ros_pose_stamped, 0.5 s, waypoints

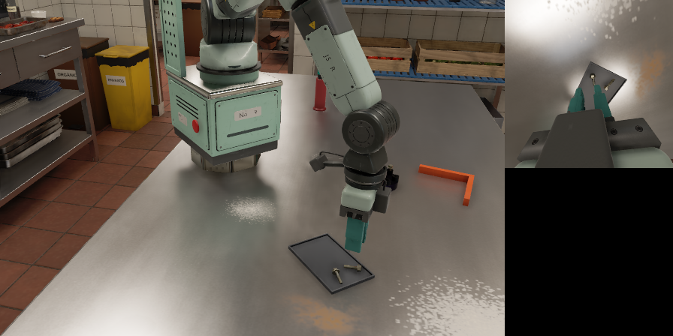R -28 -544 824, 0 1 -100, -85 -53 -1, 21. Camera -540 -1012 1318, 47 76 -46, 85 -53 0
pose: {position: {x: -0.0276, y: -0.5435, z: 0.8239}, orientation: {x: -0.874, y: 0.486, z: 0.002, w: 0.004}}
gripper: {position: 0.0214}

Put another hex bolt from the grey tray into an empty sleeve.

pose: {position: {x: -0.0363, y: -0.5514, z: 0.7965}, orientation: {x: -0.879, y: 0.476, z: 0.000, w: -0.002}}
